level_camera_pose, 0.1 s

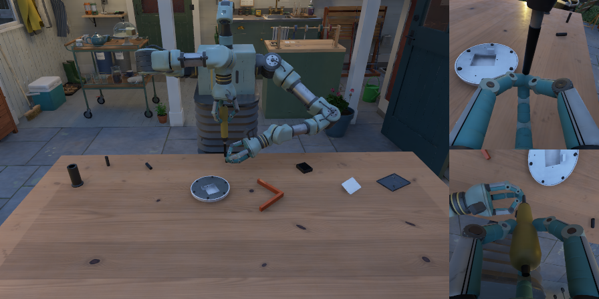R -8 519 1117, 0 100 1, -97 0 26, 24, tips 0 -20 145, 19 11 145, -17 10 145. L 6 708 1114, -90 32 -30, -43 -55 71, 0, tips 0 5 143, 5 0 143, -5 -4 143. Base. Camera 1545, -1 51 86, 100 1 0
R498630529500600501403500526024t500500500i500500500m500500500 L501677529410532470457445571000t500500500i500500500m500500500 B500500500

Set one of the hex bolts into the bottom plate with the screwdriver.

R498630529500600500403500526010t502529482i466477471m530482478 L501677529410532470457445571032t500478484i470514472m529517471
